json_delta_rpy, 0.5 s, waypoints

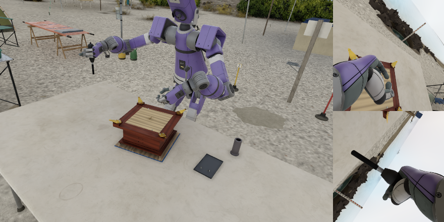R 604 -351 389, 84 -54 -10, 53 84 -6, 0, tips 12 51 118, 20 32 117, 7 41 72, -10 39 69. L 523 184 293, -4 -94 -35, -88 -14 46, 3, tips 18 -34 106, 18 -60 108, 7 -44 74, -10 -40 66. Base. Camera 1309 803 763, -71 -51 -49, -61 79 7

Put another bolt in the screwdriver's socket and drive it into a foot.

{"right": {"position": {"x": 0.0, "y": 0.5, "z": 0.6}, "rotation": {"roll": 0.2, "pitch": 0.3, "yaw": 0.0}, "thumb": {"thumb_x": 16.7, "thumb_y": 18.9, "thumb_z": -11.2}, "index": {"index_x": 2.0, "index_y": -8.0, "index_z": -5.0}, "middle": {"middle_x": 0.2, "middle_y": 0.0, "middle_z": -3.3}, "ring": {"ring_x": 0.0, "ring_y": 0.6, "ring_z": -4.4}}, "left": {"position": {"x": 0.3, "y": 0.3, "z": -0.1}, "rotation": {"roll": -0.1, "pitch": 0.0, "yaw": 0.0}, "thumb": {"thumb_x": 0.0, "thumb_y": -0.2, "thumb_z": 0.3}, "index": {"index_x": 0.0, "index_y": 0.6, "index_z": -0.4}, "middle": {"middle_x": 0.0, "middle_y": 0.1, "middle_z": 0.0}, "ring": {"ring_x": 0.0, "ring_y": -0.2, "ring_z": -0.4}}, "base": {"forward": 26.1, "left": 56.2, "turn_left": 0.0}}
